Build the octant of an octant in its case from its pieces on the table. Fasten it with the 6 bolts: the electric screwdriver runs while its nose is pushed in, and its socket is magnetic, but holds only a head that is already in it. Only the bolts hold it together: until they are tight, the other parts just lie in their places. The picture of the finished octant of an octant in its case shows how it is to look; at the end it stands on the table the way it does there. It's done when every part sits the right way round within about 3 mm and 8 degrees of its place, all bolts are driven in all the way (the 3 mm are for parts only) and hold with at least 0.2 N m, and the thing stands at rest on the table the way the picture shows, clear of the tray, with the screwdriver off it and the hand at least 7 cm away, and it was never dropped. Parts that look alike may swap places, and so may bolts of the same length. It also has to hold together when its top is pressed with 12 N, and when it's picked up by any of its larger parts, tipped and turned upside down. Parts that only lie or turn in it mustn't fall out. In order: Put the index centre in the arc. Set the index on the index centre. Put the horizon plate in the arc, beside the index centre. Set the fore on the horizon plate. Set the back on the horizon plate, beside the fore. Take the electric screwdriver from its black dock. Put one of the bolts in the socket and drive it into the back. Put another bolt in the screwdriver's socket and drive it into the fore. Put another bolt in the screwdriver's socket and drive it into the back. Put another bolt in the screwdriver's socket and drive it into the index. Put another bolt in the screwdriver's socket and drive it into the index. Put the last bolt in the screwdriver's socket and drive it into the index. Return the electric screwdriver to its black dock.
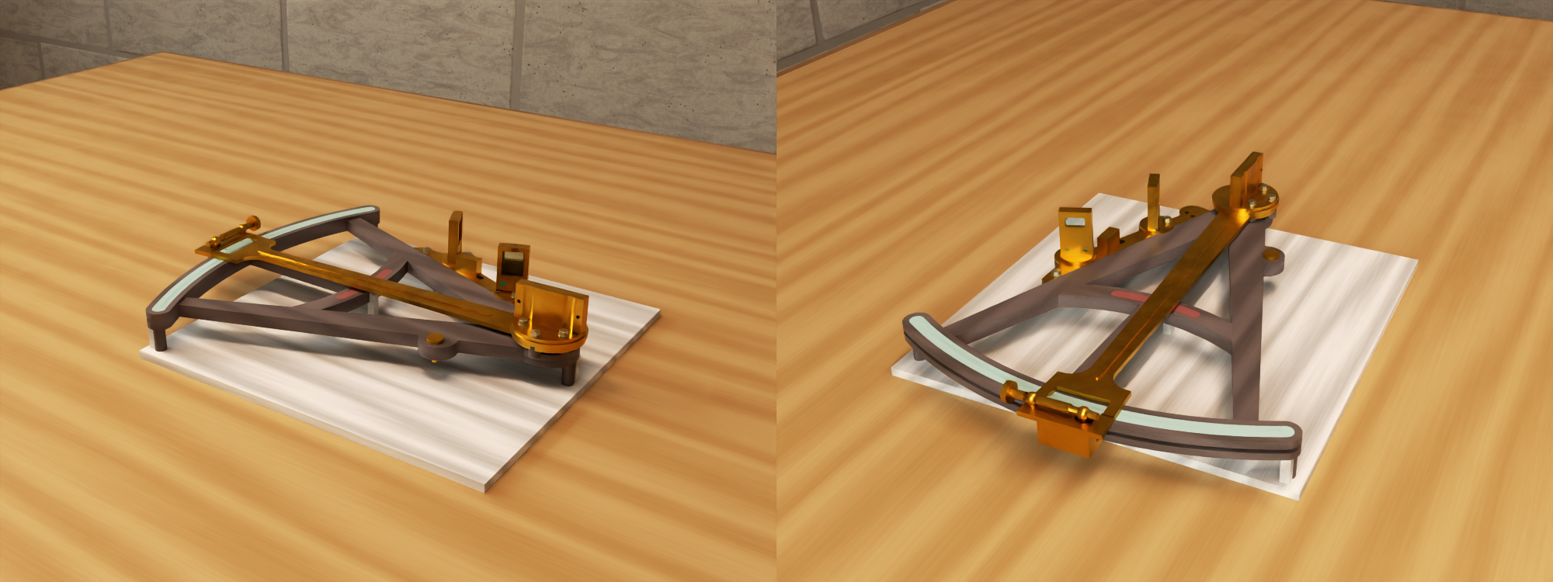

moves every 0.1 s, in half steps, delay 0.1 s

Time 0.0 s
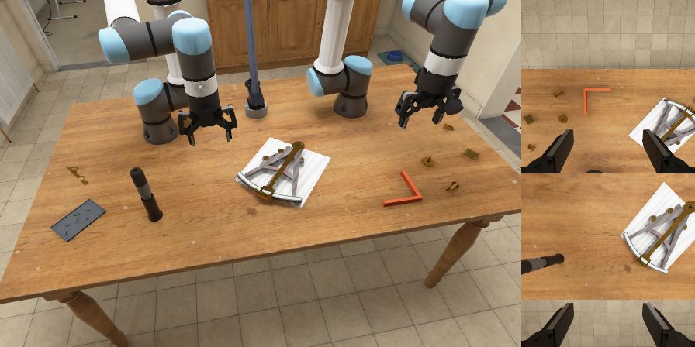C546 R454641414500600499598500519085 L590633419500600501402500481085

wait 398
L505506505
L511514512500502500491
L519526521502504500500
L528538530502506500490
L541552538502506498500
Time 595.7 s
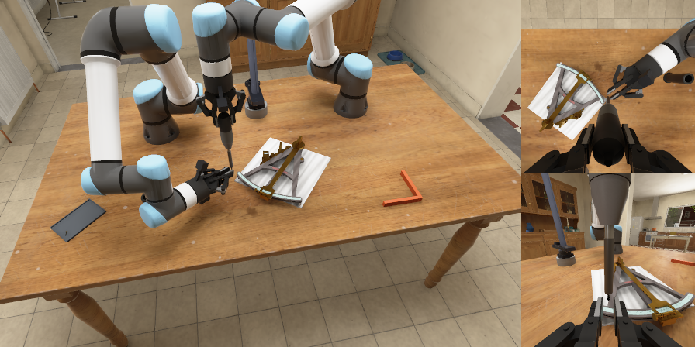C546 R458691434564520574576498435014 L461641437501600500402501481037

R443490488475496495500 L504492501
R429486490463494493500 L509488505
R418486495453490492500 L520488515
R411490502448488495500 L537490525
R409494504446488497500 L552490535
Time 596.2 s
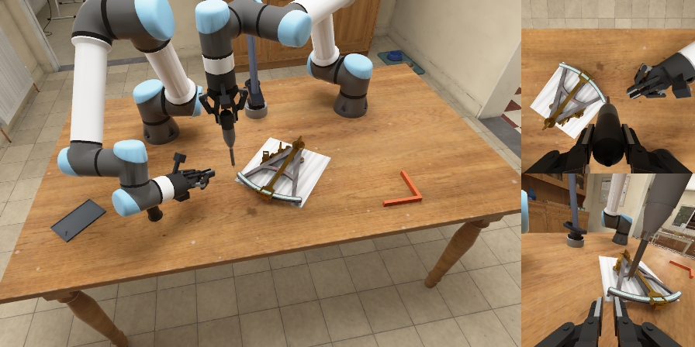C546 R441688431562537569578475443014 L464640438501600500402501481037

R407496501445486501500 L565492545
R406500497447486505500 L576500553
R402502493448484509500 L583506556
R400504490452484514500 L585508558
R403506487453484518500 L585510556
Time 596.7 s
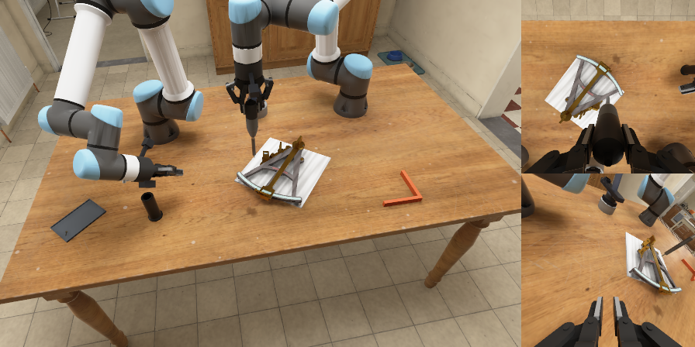C546 R415687430555567550584454471014 L482640451500600500402500481037

R403508483455482520500 L585510556
R404508479458482525500 L585510556498502500500
R406510475460484527500 L585508558
R407510471463486531500 L583508556500500498500
R408510467467486534500 L578510553
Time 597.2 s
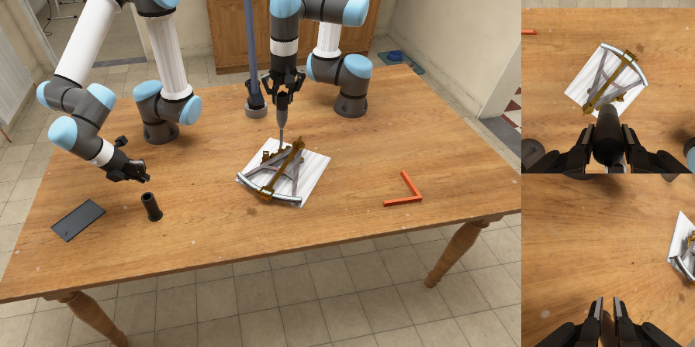C546 R388689425535591524593464501014 L506643467499600499402499482037

R408510463471486534500 L566514547
R409514459475488533500 L550520535
R411516456480492528500 L531524524
R417518454487494520500 L512522514
R420520453492496515500 L501518506
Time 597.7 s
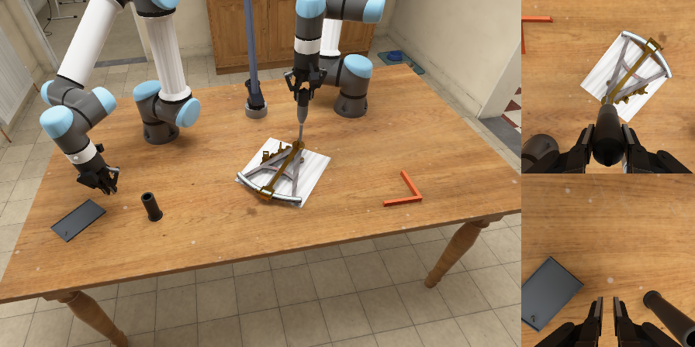C546 R363692415507600503598493517014 L522649478500600499402499481037

R422522453495498509500 L498512502
R420526451 L498506500
R424528451 L498502500
R428532454
R441534462
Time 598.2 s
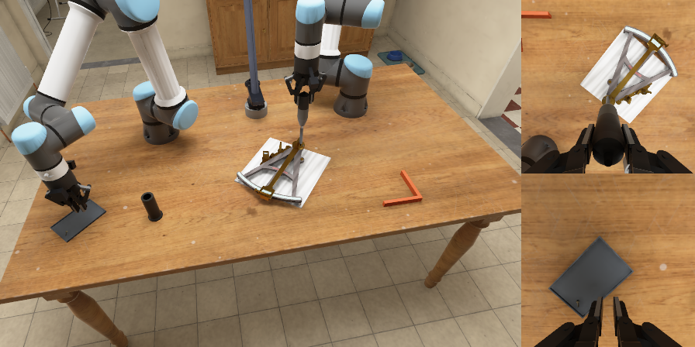C546 R341699402500600500598500519014 L522653479500600500402500481037

R452538467
R467534477
R480528487
R491520495
R498512498
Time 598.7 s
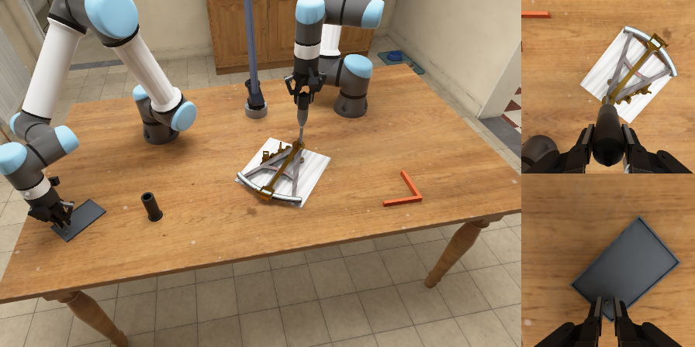C546 R329708394500600500598500519014 L522653479500600500402500481037

hold
R500502500
hold
hold
hold
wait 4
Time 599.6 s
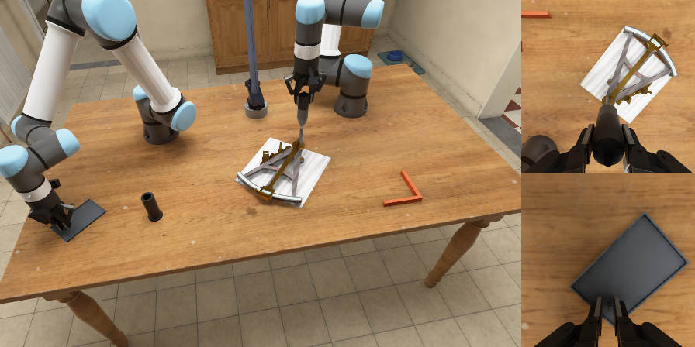C546 R329709394500600499598501519014 L522653479500600500402500481037

hold
hold
hold
hold
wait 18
L498502502
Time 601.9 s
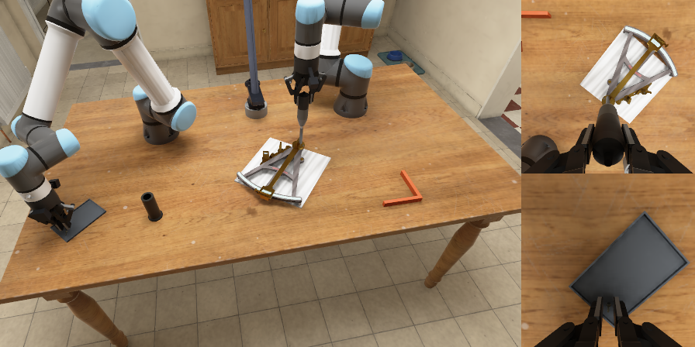C546 R329709394500600499598501519014 L522653479500600500402500481037

L495508507
L497508508
hold
L500498500
hold
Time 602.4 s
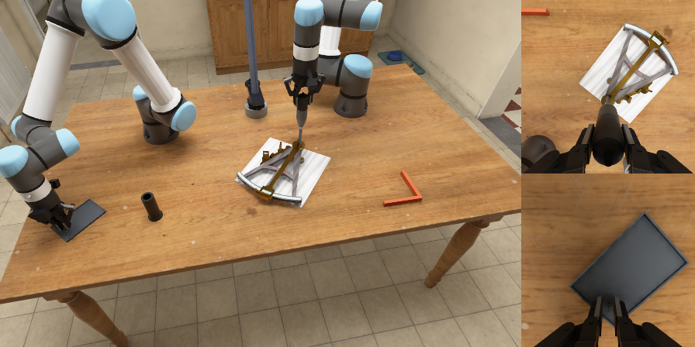C546 R329709394500600499598501519014 L521654480500600500402500481037

hold
hold
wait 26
L498498500
hold
hold
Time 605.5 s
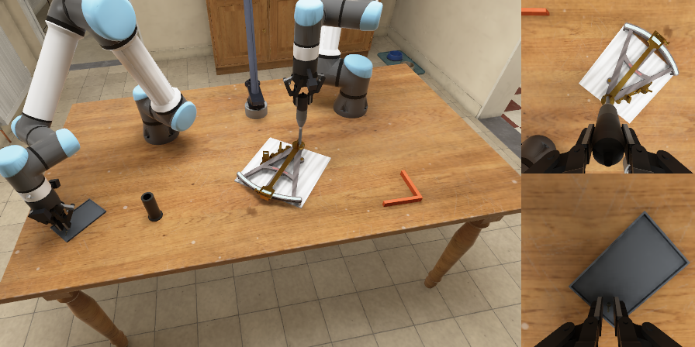C546 R329709394500600499598501519014 L521654480500600500402500481037

hold
hold
hold
hold
hold
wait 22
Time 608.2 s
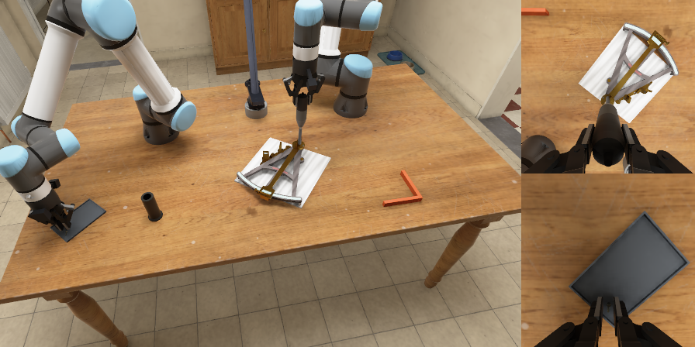C546 R329709394500600499598501519014 L521654480500600500402500481037

hold
hold
hold
hold
hold
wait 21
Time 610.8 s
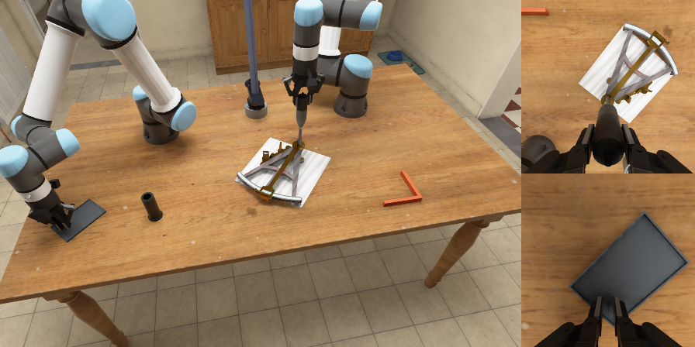C546 R329709394500600499598501519014 L521654480500600500402500481037

hold
hold
hold
hold
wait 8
L500502500
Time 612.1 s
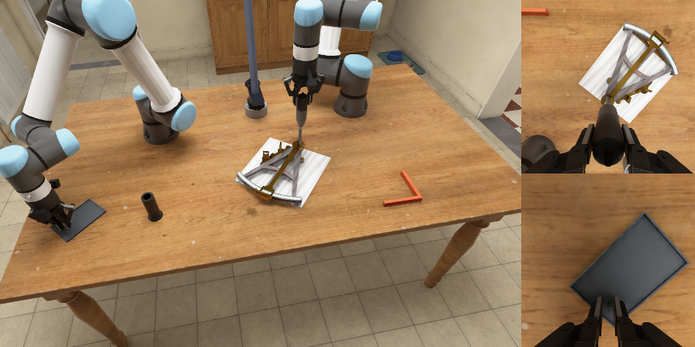C546 R329709394500600499598501519014 L521654480500600500402500481037

L500506500
L500508500
L500508500
L500508500
L500508500
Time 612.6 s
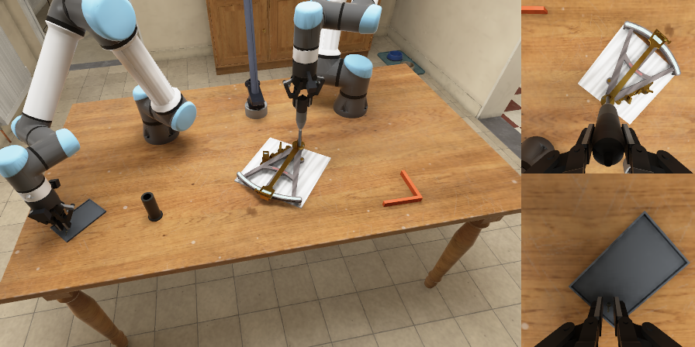C546 R329709394500600499598501519014 L521657480500600500402500481037

L500506500
L500508500
hold
hold
hold
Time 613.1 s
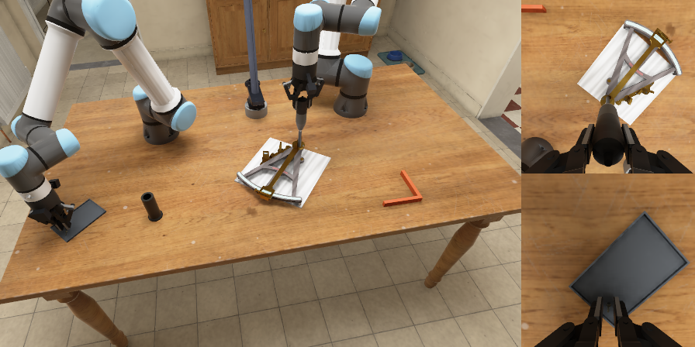C546 R329709394500600499598501519014 L521658480500600500402500481037

hold
hold
L500506502
R502504498500506502500 L500508502
R503508496500510502500
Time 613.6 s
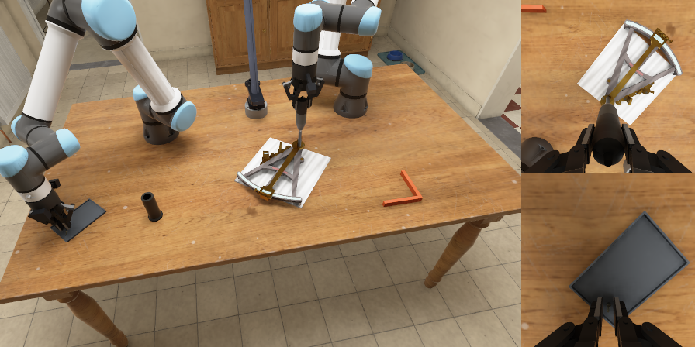C546 R329709394499600499598501518014 L521658480500600500402500481037

R502510498
R500508500
R500506500 L500506500
R500506500
R500508500
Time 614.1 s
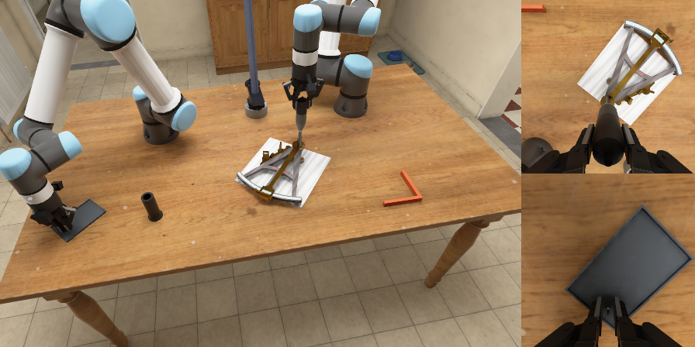C546 R329711394499600499599501515014 L521658480500600500402500481037

R500508500
R500508500 L500506500
R500500500
hold
hold
